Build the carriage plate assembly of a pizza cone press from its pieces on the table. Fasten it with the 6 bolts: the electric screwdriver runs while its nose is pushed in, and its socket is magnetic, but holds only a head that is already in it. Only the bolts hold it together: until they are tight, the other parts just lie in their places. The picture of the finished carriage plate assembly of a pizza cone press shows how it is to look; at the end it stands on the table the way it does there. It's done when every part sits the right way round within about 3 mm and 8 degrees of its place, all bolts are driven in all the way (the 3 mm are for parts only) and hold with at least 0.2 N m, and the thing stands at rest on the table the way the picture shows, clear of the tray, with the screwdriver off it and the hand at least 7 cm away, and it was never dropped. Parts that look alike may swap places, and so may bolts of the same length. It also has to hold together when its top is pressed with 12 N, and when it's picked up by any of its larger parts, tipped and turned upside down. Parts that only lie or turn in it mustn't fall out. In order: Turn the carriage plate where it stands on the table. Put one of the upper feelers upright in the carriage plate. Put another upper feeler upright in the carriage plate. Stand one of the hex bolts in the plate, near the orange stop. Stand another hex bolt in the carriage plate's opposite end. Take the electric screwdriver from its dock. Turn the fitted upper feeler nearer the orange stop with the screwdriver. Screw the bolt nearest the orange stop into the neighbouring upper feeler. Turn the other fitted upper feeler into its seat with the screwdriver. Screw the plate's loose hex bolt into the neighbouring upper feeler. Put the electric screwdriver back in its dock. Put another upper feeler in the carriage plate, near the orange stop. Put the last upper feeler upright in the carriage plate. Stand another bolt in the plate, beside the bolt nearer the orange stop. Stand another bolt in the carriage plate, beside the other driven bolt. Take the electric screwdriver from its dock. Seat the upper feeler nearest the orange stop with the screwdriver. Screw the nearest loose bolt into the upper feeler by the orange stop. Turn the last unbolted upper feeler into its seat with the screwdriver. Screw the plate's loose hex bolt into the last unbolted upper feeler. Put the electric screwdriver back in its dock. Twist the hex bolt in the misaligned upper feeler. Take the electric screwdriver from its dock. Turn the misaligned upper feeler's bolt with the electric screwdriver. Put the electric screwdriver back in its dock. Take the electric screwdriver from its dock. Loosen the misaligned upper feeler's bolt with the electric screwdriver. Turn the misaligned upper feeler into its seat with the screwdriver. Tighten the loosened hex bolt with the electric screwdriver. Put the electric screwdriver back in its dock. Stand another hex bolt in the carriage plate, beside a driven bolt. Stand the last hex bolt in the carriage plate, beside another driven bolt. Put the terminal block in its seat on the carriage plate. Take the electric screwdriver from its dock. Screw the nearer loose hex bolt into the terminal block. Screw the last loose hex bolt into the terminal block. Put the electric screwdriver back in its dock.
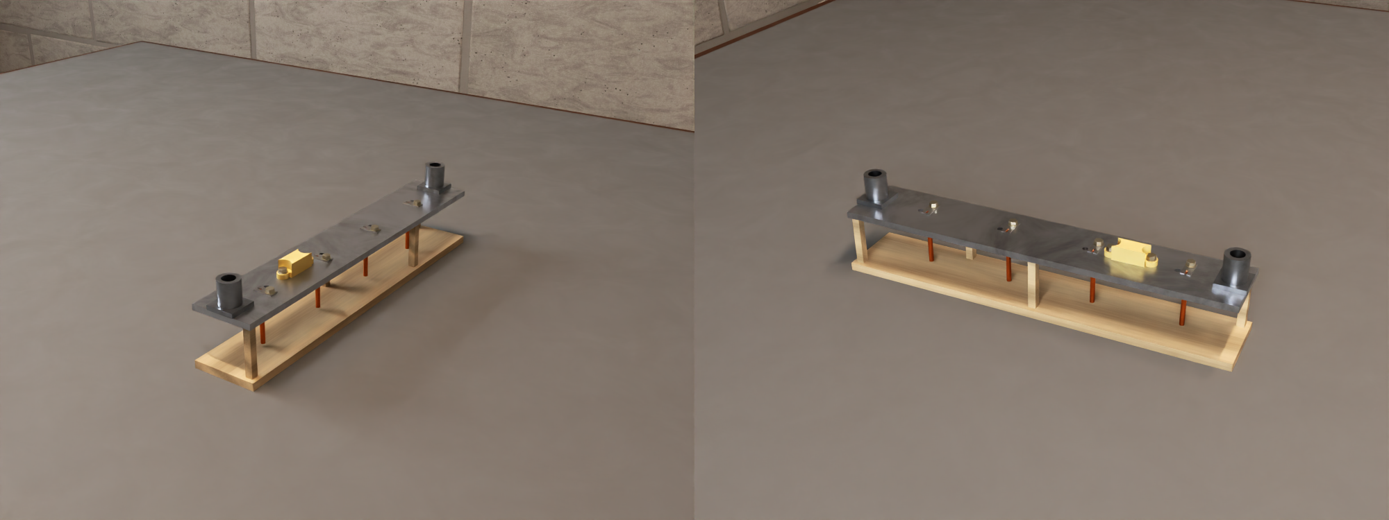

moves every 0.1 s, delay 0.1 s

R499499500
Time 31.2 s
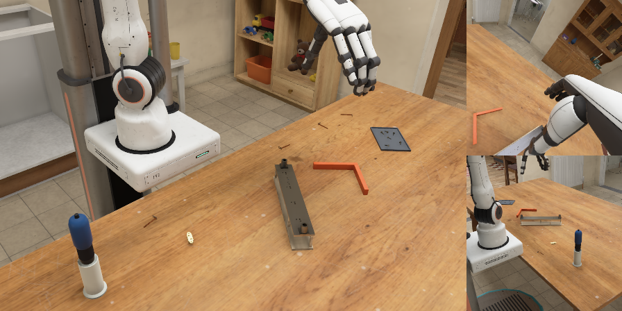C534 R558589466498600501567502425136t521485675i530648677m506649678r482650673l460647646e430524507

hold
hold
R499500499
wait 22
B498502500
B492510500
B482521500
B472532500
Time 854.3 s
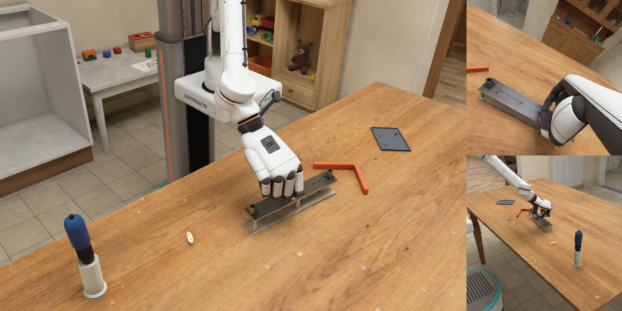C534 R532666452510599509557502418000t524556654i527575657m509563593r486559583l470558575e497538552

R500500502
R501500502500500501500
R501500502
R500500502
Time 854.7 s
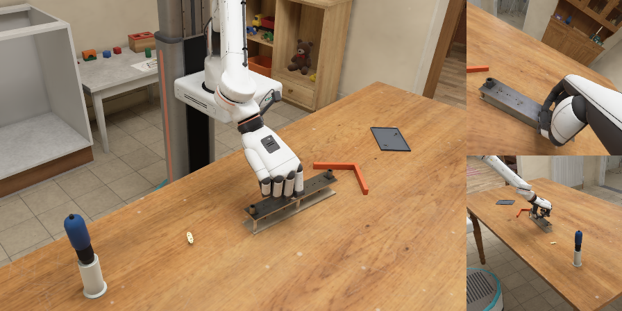C534 R532666452510599509557502418000t524556654i527575657m509563593r486559583l470558575e497538552

R499499502t501504498
R499499502
hold
R499500501
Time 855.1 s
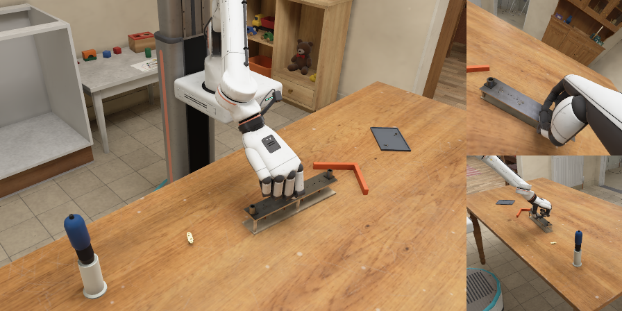C534 R532666452509599509557502418000t525556655i527575657m509563593r486559583l470558575e497538553

R499500501
hold
R500500501502500501500
R501500499506500504500
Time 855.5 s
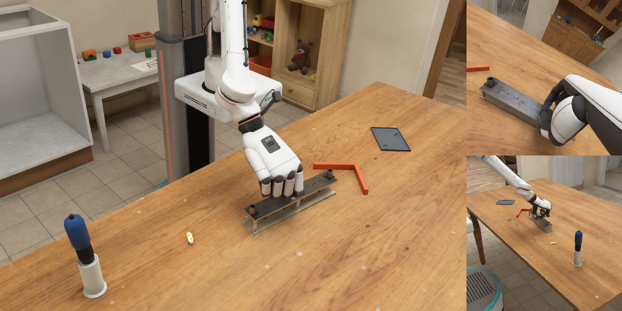C534 R532667452509599509557502418000t525556655i527575657m509563593r486559583l470558575e497538552

R502500498508500506500
R503500498508500506500
R503500498508500506500
R502500497508500506500
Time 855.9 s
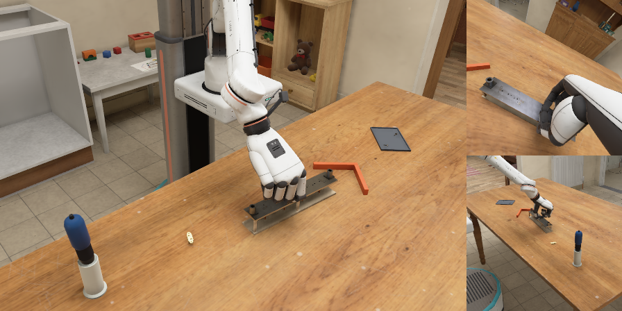C534 R533667452503598520556515418000t525556654i527575657m509563593r486559583l470558575e499540549

R502500497508500506500
R503500498508500506500
R502500499505500505500
R501500500i500497499
